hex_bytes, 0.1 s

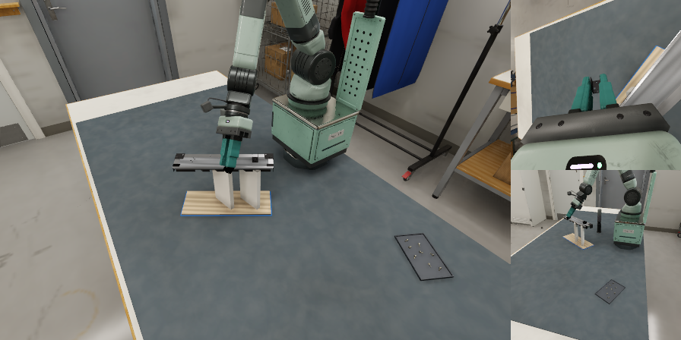R -74 473 593, -18 78 -60, -66 36 66, 18. Camera 1482, 0 65 76, 100 0 0

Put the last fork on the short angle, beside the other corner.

85E8F879686988B6D0FFC
